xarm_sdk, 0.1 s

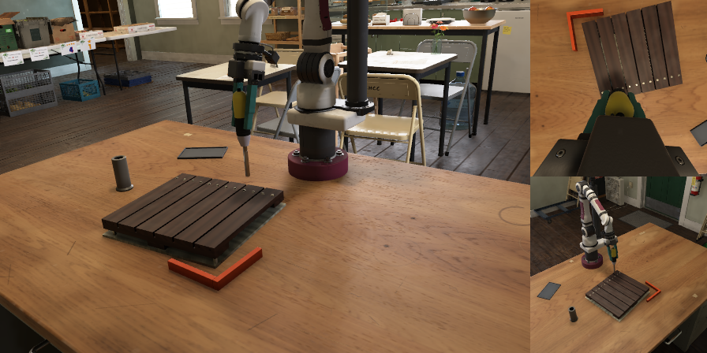R 293 -12 217, 24 -2 -97, -17 -99 -2, 33. Camera 1049 673 506, -71 -59 -38, -62 78 -7
arm.set_servo_cartesian([292.6, -12.3, 217.2, -178.9, -13.9, -10.1])
arm.set_gripper_position(347)

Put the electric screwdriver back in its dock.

arm.set_servo_cartesian([303.5, -66.1, 233.1, -179.9, -14.2, -10.2])
arm.set_gripper_position(0)
